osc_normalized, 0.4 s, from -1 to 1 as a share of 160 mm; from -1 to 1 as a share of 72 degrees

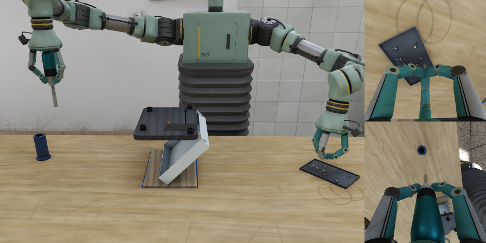R 484 -540 289, 0 0 -100, -64 77 0, 23, tips 0 -19 146, 19 12 146, -15 10 146. L 568 307 57, 13 -13 -98, 73 -65 18, 0, tips 0 8 131, 7 -4 131, -6 -4 131. Base. Camera 1416 -91 515, -93 -4 -37, -4 100 -1

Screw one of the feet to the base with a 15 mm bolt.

[0.051, 0.540, 0.104, 0.006, 0.006, 0.000, 0.88, 0.000, 0.000, 0.000, 0.000, 0.000, 0.006, 0.000, 0.000, 0.000, -0.024, -0.228, 0.068, -0.084, -0.156, -0.135, 1.00, 0.000, 0.000, 0.000, 0.000, 0.000, 0.000, 0.000, 0.000, 0.000, 0.000, 0.000, 0.000]
